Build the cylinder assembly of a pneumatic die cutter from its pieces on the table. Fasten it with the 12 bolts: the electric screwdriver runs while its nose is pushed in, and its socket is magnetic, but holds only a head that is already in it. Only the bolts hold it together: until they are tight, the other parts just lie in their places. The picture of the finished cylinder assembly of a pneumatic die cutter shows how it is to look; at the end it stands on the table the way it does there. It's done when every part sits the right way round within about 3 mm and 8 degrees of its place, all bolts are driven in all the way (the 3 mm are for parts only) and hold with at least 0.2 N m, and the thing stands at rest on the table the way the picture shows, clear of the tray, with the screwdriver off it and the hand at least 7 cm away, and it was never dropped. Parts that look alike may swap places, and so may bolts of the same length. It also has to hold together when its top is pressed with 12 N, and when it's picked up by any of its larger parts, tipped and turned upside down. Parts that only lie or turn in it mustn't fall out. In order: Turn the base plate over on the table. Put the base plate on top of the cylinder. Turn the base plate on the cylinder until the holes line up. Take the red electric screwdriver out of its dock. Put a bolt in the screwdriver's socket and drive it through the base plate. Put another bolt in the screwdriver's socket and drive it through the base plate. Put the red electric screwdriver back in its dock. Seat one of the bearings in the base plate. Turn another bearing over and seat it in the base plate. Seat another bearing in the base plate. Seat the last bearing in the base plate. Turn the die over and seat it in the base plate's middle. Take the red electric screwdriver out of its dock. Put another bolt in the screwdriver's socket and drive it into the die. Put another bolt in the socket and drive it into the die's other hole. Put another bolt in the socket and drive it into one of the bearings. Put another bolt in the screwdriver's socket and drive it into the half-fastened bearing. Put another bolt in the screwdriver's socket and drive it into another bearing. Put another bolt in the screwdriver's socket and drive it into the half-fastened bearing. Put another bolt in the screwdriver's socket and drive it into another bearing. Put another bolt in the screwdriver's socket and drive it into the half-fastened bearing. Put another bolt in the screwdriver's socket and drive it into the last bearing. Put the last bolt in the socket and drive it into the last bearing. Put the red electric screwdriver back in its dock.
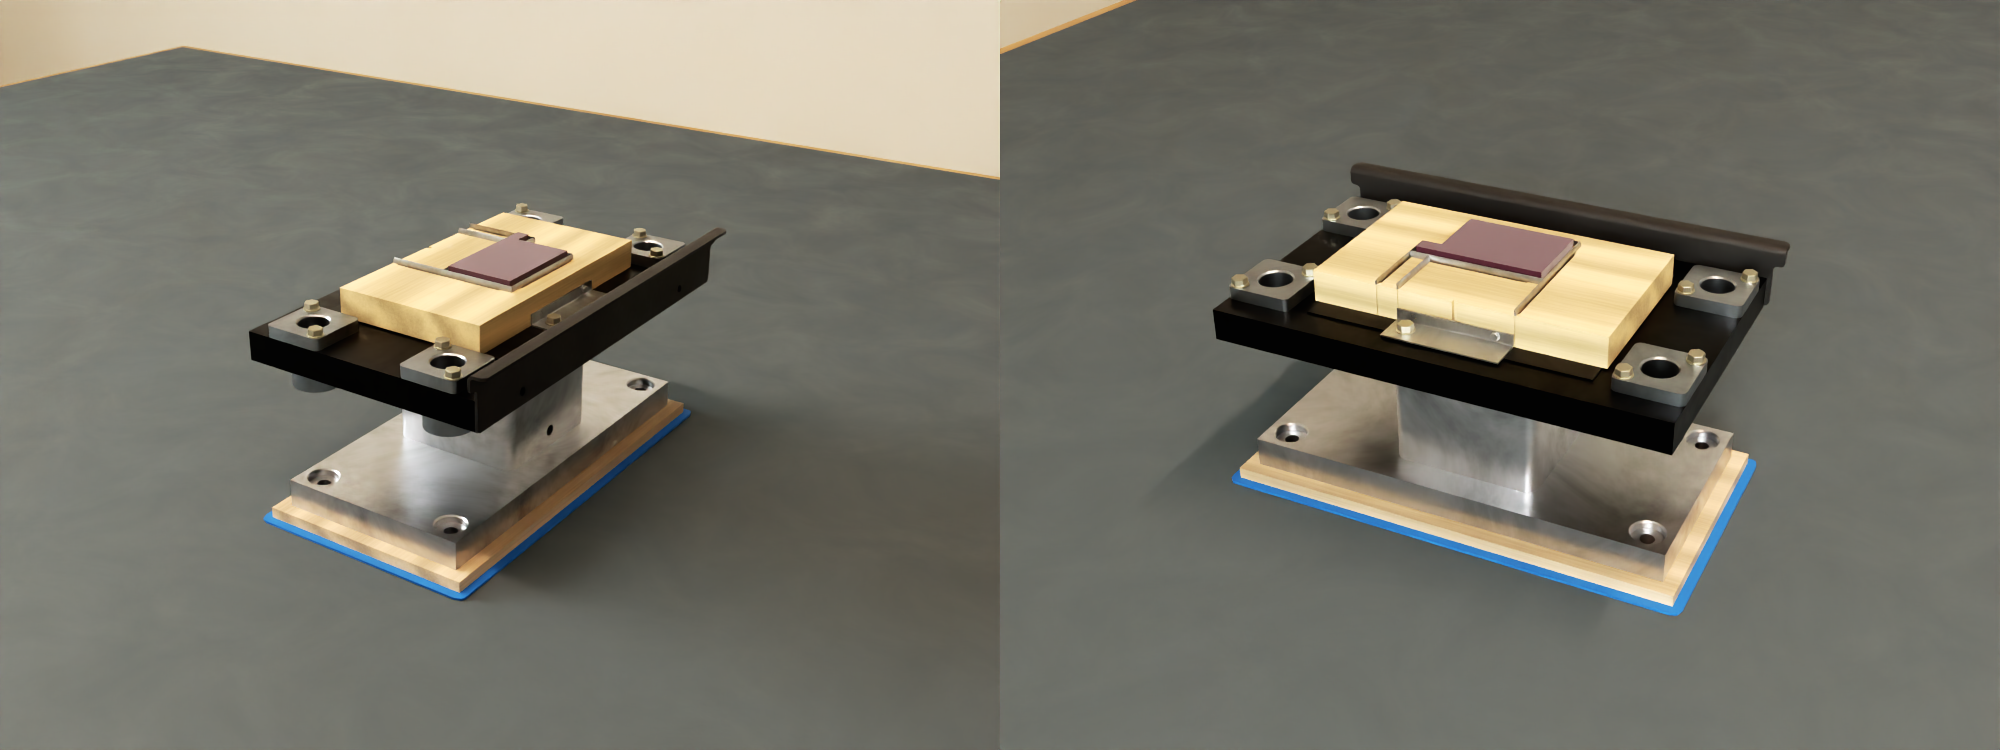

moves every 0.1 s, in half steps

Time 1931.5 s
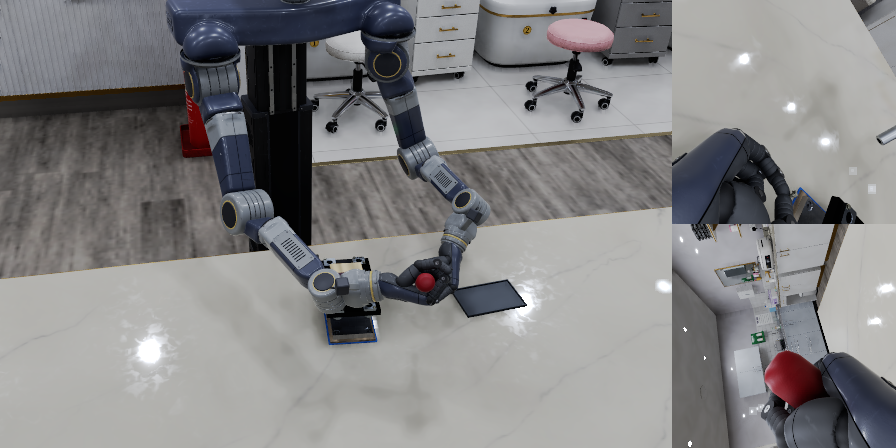C535 R556710532570437533567544441000t535562603i520536571m505536568r491533563l478531560e457729595 L548764574411525462455436563000t517460606i519449608m507455562r490457556l478458551e558745686

hold
R499496501
Lt501493496i502509493m500500501r500500501
Lt502487492i503514489m500500502
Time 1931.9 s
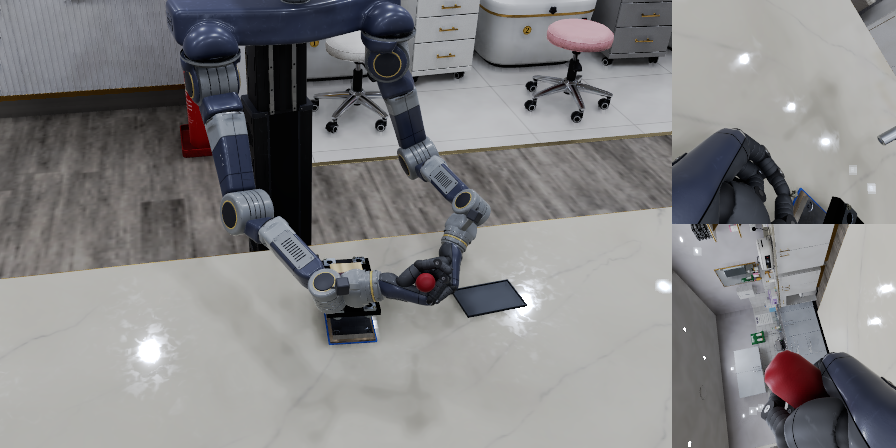C535 R556710531570437533567544441000t535562603i520536571m505536568r491533563l478531560e457729595 L548765574411525462455436563000t517460606i519449608m507455563r490457557l478458551e558745686

Lt502485491i504516488m500500501
Li503516487r500500499
Rr498511491 Li504516487
Rm501509488 Lm500500499
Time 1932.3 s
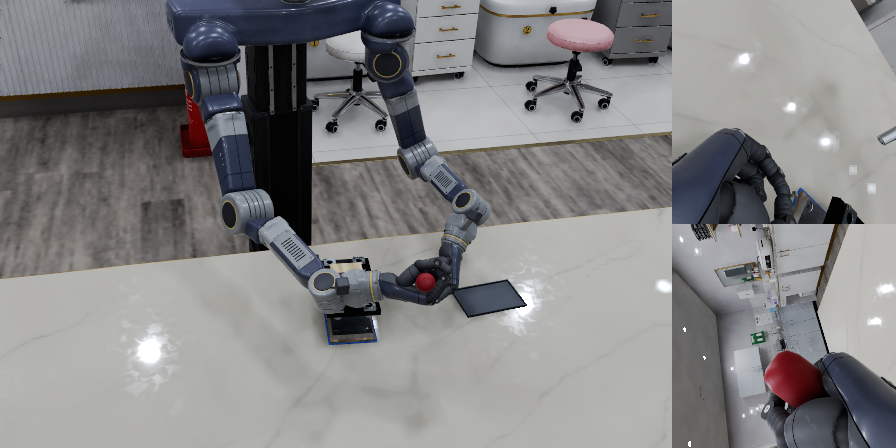C535 R556710531570437533567544441000t535562603i520536571m505536568r491532563l478531560e457729595 L548765574411525462455436563000t517460606i519449608m507455563r490457556l478459551e558745686

Lt503485491
Lt503484490i504516487
hold
hold
Rm500509488l500511488
hold
hold
Rr499512492
hold
hold
Rm499509488
hold
hold
hold
hold
hold
Ri503509484r499511491
hold
Rm500509488
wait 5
Ri502510484
Lt503484491
hold
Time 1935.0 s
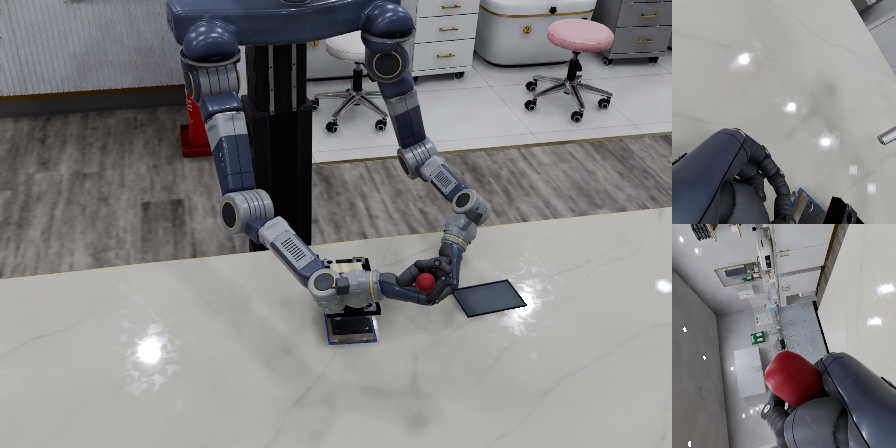C535 R556710531570437533567544441000t535562603i520536571m505536568r491532563l478531560e457729595 L548765574411525462455436563000t517460606i519450608m507455563r490457556l478459551e558745686

R499500504501500501500 L497498500501498499500i504515488
R497504508501502504500m501509488 L497496500503496497500t503487492i503511492
R499512516500506508500 L496494499503490494500m500500501r499500500
R501522524499510513500 L496492496506482492500r500500501
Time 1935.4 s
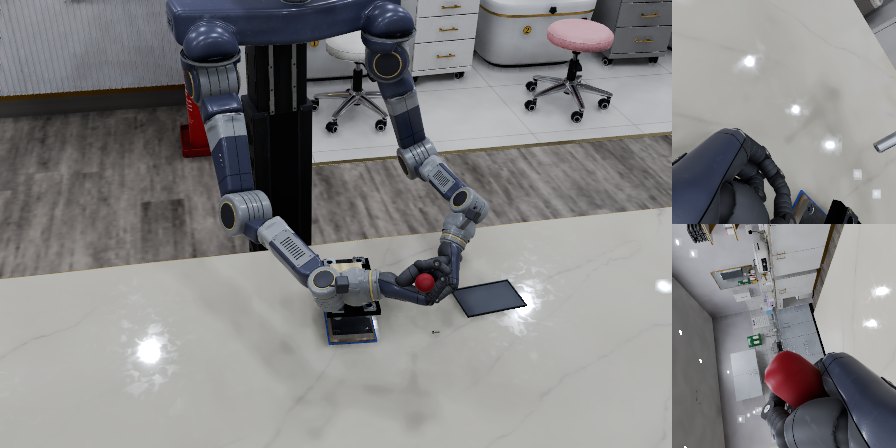C535 R556712533573439532565547440000t535562603i520536571m506536568r491532563l478531560e455731597 L548764573413528459451436560000t517459606i519450608m507455563r490457556l478459551e557746686

R504528533500514517500 L494490494507478490500t502488493i502510493m500500502l500500501
R506534537500514520500 L494490494507480487500r500501501
R504534535500512517500m500509488 L496490496507482490500t502489493i502509493
R503526528500510511500r499512492l499510489 L499492496504486493500t502491494i502508494r500501501
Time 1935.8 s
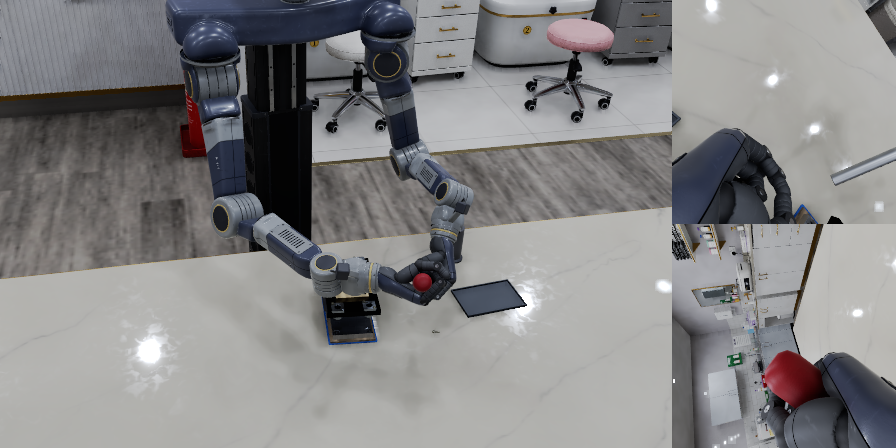C535 R558720540583449524552554434000t535562603i520536571m506536568r491532563l478531560e450737604 L548763571423537448438438548000t517458606i520450608m507455565r490458557l478459552e553747686

R503516520499506507500 L499494499501492496500m500501501l501501501e507498499
R503508514 Lt502490494i502508494r500500501
R500502508
R499500504m499509488 L499500501500500500500m499500501
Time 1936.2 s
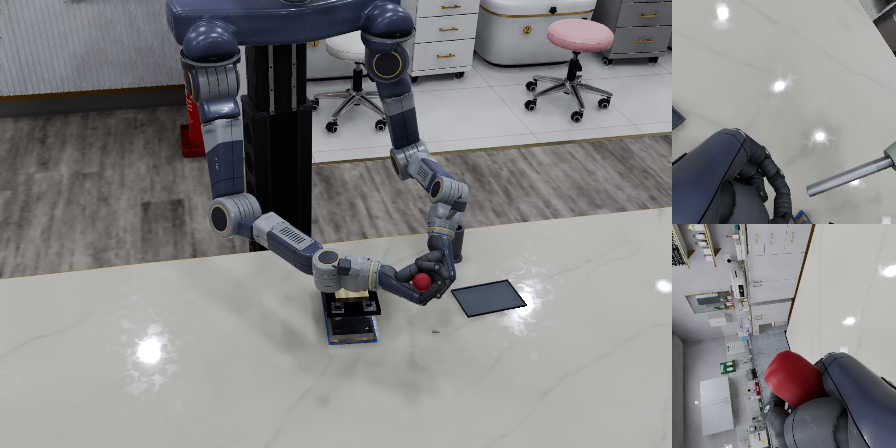C535 R558723542585452522549555433000t535562603i520536571m506536568r491533563l478531560e449739607 L548762571425539446435439545000t517458606i519450608m507456565r490458558l479460553e553747686

hold
hold
Li502509494
hold
hold
Li502508494
hold
Rm500509488
Rr498511491 Li502509494
Rl500511488
hold
Ri503510484 Li502508494
hold
Li502509494
hold
hold
Rm501509488 Li502508494
hold
Li502509494
Rr499512492
hold
Rm500509488 Li502508494
Rl499510488
Li502509494
hold
hold
Li502508494
Rm499509488
Li502509494
hold
hold
Rr499511491 Li502508494
hold
Rl500511488 Li502509494
Rm500509488
hold
Li502508494
hold
Ri503510485 Li502509494
hold
hold
Li502508494
hold
hold
Li502509494
hold
Rm501509488
Rr499512492
Ri502510484
hold
hold
Rm500509488
hold
hold
Rl499510488
Rm499509488
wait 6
Rr498511491
Rm500509488
hold
